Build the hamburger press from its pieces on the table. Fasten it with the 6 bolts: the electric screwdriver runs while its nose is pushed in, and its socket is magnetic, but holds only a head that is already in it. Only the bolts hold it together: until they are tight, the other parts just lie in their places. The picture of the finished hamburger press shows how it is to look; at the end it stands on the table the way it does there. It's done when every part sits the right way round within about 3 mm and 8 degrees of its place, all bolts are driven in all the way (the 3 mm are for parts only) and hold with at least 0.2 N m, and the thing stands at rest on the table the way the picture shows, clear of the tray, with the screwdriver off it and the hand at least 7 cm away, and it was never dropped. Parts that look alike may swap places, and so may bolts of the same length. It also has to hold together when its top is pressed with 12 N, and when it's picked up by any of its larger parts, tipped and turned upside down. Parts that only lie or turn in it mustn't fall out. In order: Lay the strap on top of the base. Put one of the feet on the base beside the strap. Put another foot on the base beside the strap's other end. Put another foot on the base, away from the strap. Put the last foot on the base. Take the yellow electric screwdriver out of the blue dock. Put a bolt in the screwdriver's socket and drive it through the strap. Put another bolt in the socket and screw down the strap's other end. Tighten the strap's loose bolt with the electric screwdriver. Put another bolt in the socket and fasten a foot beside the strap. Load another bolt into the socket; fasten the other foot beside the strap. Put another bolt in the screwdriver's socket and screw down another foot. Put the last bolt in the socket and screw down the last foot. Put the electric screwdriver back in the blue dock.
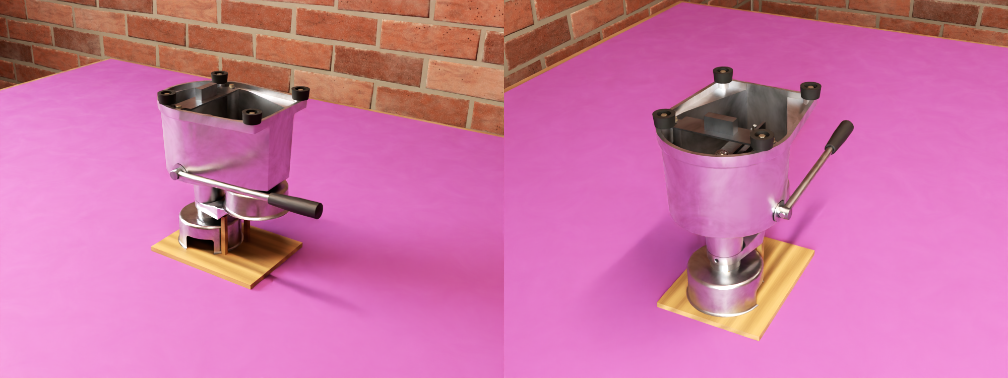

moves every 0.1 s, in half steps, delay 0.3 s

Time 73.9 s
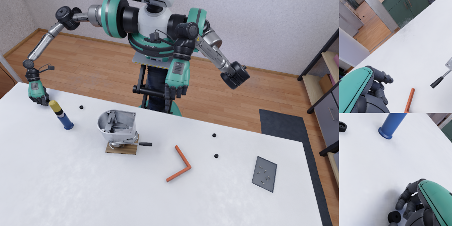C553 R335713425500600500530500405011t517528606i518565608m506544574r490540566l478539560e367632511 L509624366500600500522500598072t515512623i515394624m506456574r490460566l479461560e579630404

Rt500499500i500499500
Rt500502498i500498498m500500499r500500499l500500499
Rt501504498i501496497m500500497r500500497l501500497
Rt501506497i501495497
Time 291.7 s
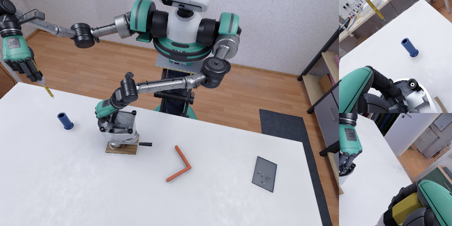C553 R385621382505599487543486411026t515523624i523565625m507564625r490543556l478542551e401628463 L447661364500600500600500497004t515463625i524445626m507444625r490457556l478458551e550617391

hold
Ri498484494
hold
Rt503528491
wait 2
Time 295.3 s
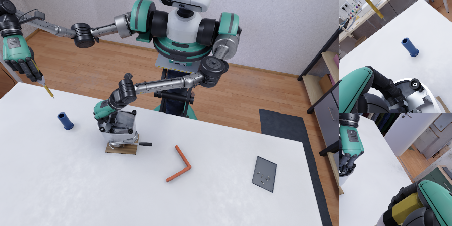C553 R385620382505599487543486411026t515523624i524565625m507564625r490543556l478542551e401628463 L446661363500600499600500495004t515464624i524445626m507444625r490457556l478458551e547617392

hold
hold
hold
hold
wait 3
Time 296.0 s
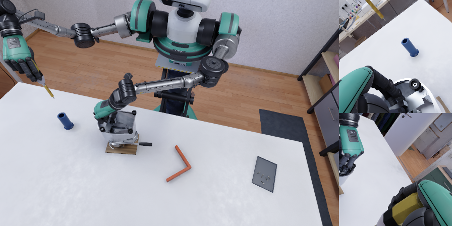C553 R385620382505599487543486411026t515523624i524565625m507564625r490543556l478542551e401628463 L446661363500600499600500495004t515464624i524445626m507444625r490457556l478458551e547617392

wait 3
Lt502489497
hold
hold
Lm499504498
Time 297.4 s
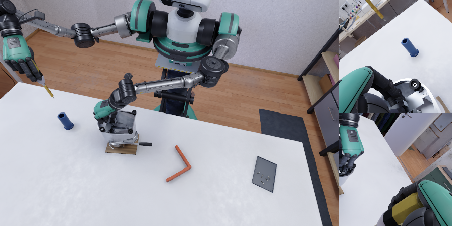C553 R385620382505599487543486411026t515523624i524565625m507564625r490543556l478542551e401628463 L446661363500600499600500495005t515464625i524445626m506444625r490457556l478458551e547617392

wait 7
L500500500500498500500
L500500500500496500500
L500498500500494500500
L500498500500494500500
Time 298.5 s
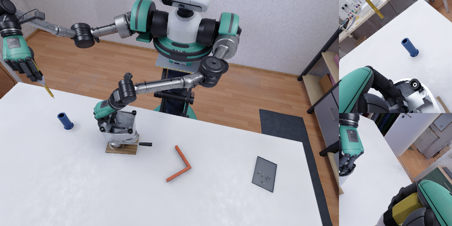C553 R385620382505599487543486411026t515523624i524565625m507564625r490543556l478542551e401628463 L446661363500600499600500495005t515464625i524445626m506444625r490457556l478458551e547617392

hold
hold
hold
hold
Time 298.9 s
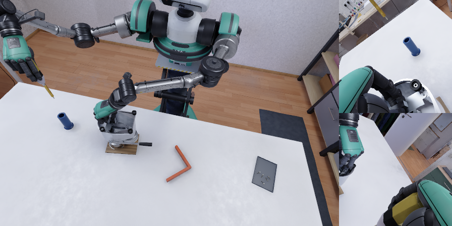C553 R385621382505599487543486411026t515523624i524565625m507564625r490543556l478542551e401628463 L446661363500600500600500499005t515464625i524445626m506444625r490457556l478458551e548617392

Rt502528491
hold
hold
Rt503528491
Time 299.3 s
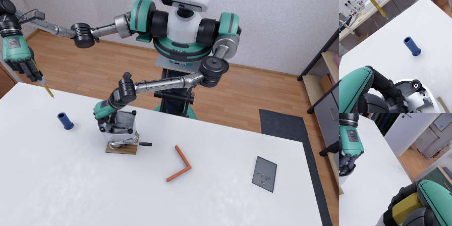C553 R385620382505599487543486411026t515523624i524565625m507564625r490543556l478542551e401628463 L446661363500600500600500499005t515464625i524445626m506444625r490457556l478458551e548616392

hold
hold
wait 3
Lm500503499
hold
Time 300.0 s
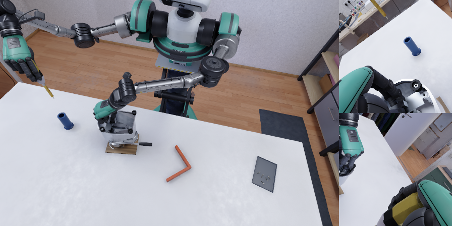C553 R385621382505599487543486411026t515523624i524565625m507565625r490543556l478542551e401628463 L446661363500600500600500499005t515464625i524445626m506444625r490457556l478458551e548616392

hold
Rt504528491 Li499507497m500504498
hold
hold
hold
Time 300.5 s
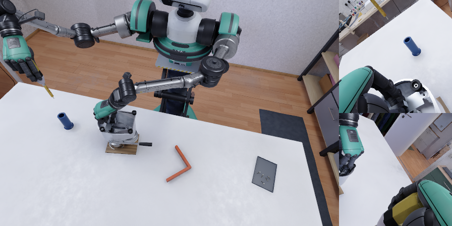C553 R385620382505599487543486411026t515523624i524565625m507565625r490543556l478542551e401628463 L446661363500600500600500499005t515464625i524445626m506443625r490457556l478458551e548616392

Lt502488496
hold
hold
hold
hold
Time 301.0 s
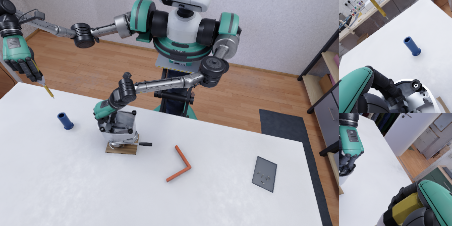C553 R385621382505599487543486411026t515523624i524565625m507565625r490543556l478542551e401628463 L446661363500600500600500499005t515464625i525445626m506444625r490457556l478458551e548616392

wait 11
Lt502491497i498506498m500503499
Lt501496499i499502499m500501499
Lt500501500i500499500m500499500
Lt500501500i500499500m500499500
Lt500502500i500498500m500498500
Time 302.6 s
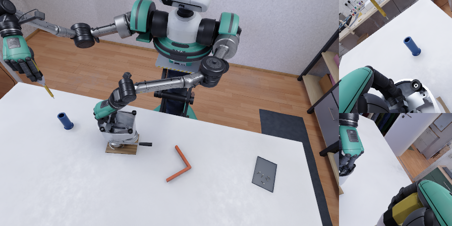C553 R385621382505599487543486411026t515523624i524565625m507565625r490543556l478542551e401628463 L446661363500600500600500499005t515464625i525445626m506443625r490457556l478458551e548616392

Lt500502500i500498500m500497500
Lt500504500i500494500m500495500r500500501l500500501
Lt500506500i500491500m500493500r500502504
Li499493499m500495500r500501503l501502505
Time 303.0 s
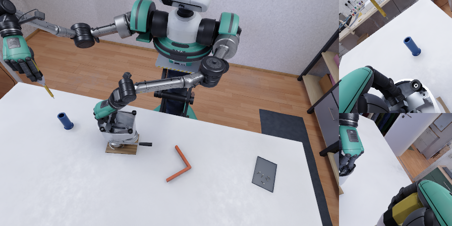C553 R385621382505599487543486411026t515523624i524565625m507565625r490543556l478542551e401628463 L446661363500600500600500499008t515466625i525443626m507442625r490457556l478458551e548616392

Lr500502506l500501503
Lr500501504l501503504
Lr500500504l501502503
Lr500500502l501501503
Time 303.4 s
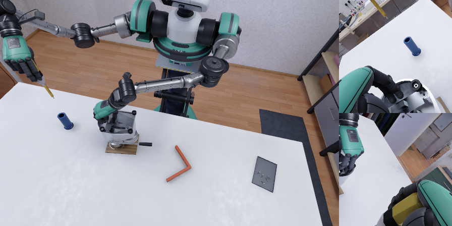C553 R385621382505599487543486411026t515523624i524565625m507565625r490543556l478542551e401628463 L446661363500600500600500499021t515471625i524435626m507435625r490458559l478459553e548616392

L502492501i500501500r500500502
L502484501r500500502
Rt503528491 L501468503t500499500r500500502l500500501
L499452502
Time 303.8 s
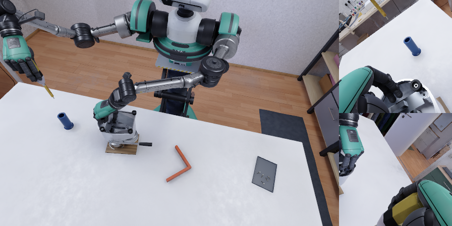C553 R385621382505599487543486411026t515523624i524565625m507565625r490543556l478542551e401628463 L446661363500600500600500499023t515472625i524434625m507434625r490459564l479462558e548616392

L497444503
L497446501e494466504
L500460500
L503474499e499478504
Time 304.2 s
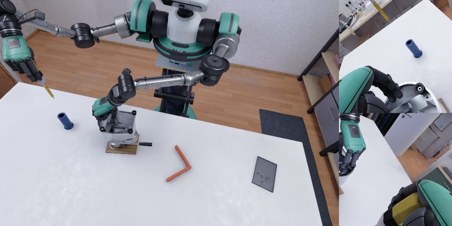C553 R385621382505599487543486411026t515523624i524565625m507565625r490543556l478542551e401628463 L446656363500600500600500499022t515472625i523435625m507434625r490459566l479462559e547614392

Ri498485495 L503484499
L502492501
hold
hold
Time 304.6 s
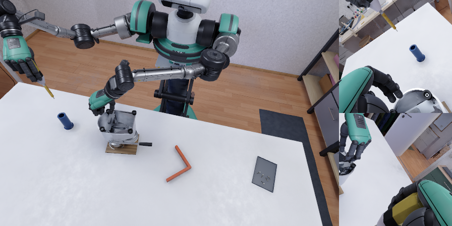C553 R385621382505599487543486411026t515523624i524565625m507565625r490543556l478542551e401629463 L446647363500600500600500499022t515471625i523435625m507434625r490459566l479462559e546608393

hold
Lt500502500i500497501m500501499
Lt500511502i499486503m499509494
Lt500525502i497472502m498519476
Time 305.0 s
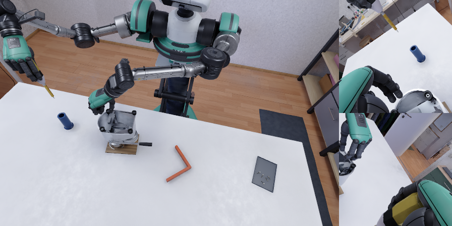C553 R385621382505599487543486411026t515523624i524565625m507565625r490543556l478542551e401628463 L446646363500600500600500499022t515471625i523435625m507434625r490459566l479462559e546608393

Lt500534499i494468498m499519461
Lt500529496i494475496m499511461
Lm501502479
Li497495498m501502492
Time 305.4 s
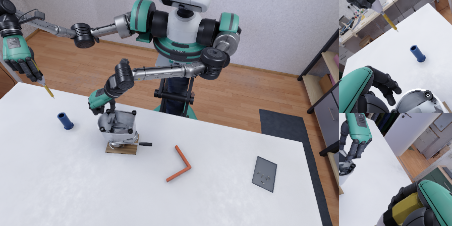C553 R385620382505599487543486411026t515523624i524565625m507565625r490543556l478542551e401628463 L446646363500600500600500499030t515478626i523425628m506441621r490459566l479462559e546608393

Lm501500495
hold
hold
hold
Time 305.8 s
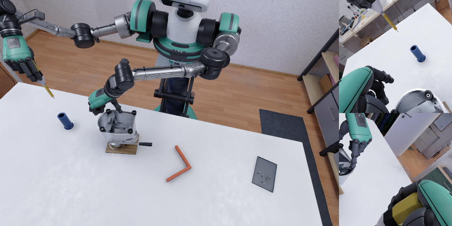C553 R385621382505599487543486411026t515523624i524565625m507565625r490543556l478542551e401628463 L446646363500600500600500499070t515511623i517395624m505456579r490459566l479462559e546608393

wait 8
Rt503529491
hold
hold
hold
hold
hold
hold
hold
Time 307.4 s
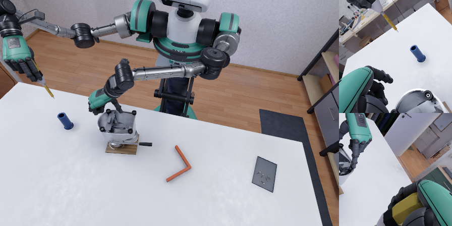C553 R385621382505599487543486411026t515523624i524565625m507565625r490543556l478542551e401628463 L446646363500600500600500499072t515512623i515395624m506456574r490459566l479462559e546608393

hold
hold
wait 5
Ri497484495
hold
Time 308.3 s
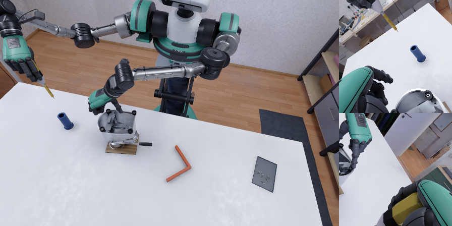C553 R385621382505599487543486411026t515523624i524565625m507565625r490543556l478542551e401628463 L446646363500600500600500499072t515512623i515395624m506456574r490459566l479462559e546608393

hold
hold
hold
hold
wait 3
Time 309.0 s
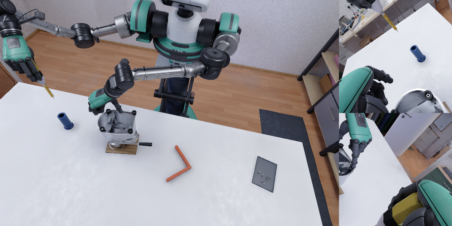C553 R385621382505599487543486411026t515523624i524565625m507565625r490543556l478542551e401628463 L446646363500600500600500499072t515512623i515395624m506456574r490459566l479462559e546608393

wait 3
B500504500
B500515500
B500531500
B500544500
B500549500
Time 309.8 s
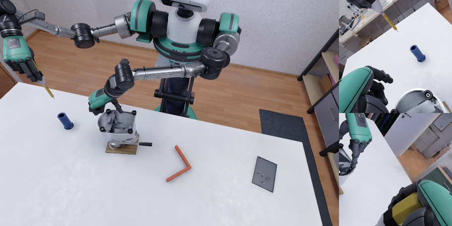C553 R385621382505599487543486411026t515523624i524565625m507565625r490543556l478542551e402628463 L446646363501600500600499499072t515512623i515395624m506456574r490459566l479462559e547608393

B500546500
B500534500
L488502504500500500500 B500518500
hold
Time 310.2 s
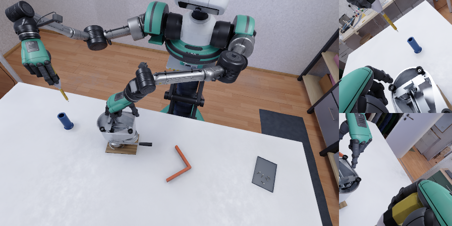C553 R404620377505599487543486411026t515523624i524565625m507565625r490543556l478542551e418628460 L466645358500600500600500499072t515512623i515395624m506456574r490459566l479462559e562608389

hold
hold
hold
hold
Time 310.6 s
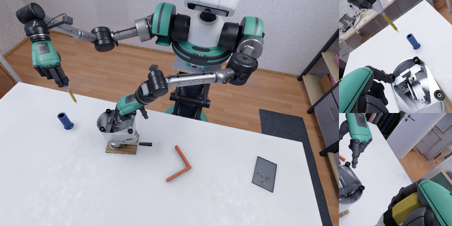C553 R410621376505599487543486411026t515523624i524565625m507565625r490543556l478542551e427628457 L471646357500600500600500499072t515512623i515395624m506456574r490459566l479462559e572608387

hold
hold
hold
Rm499489496
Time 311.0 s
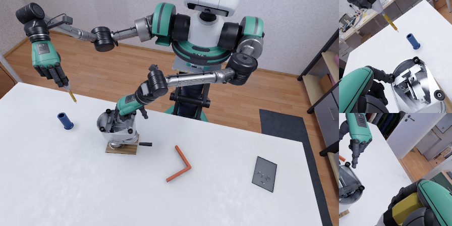C553 R410620376505599487543486411026t515523624i524565625m507565625r490543556l478542551e427628457 L472646357500600500600500500072t515512623i515395624m506456574r490459566l479462559e572608387

L504498501
hold
hold
hold
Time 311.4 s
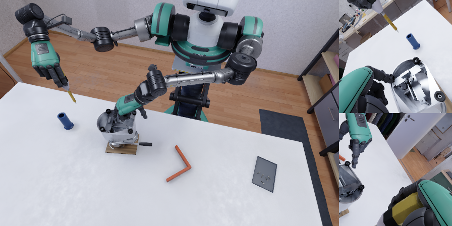C553 R410621376505599487543486411026t515523624i524565625m507565625r490543556l478542551e427628458 L471646357500600500600500499072t515512623i515395624m506456574r490459566l479462559e571608387

hold
hold
hold
hold
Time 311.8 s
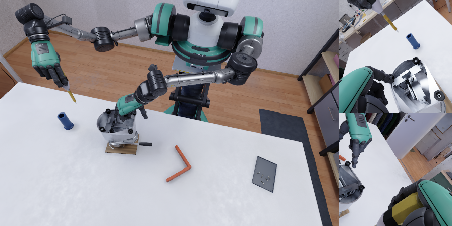C553 R410621376505599487543486411026t515524624i523565625m506565625r490543556l478542551e427628457 L471646357500600500600500499072t515512623i515395624m506456574r490459566l479462559e572608387

hold
hold
hold
hold
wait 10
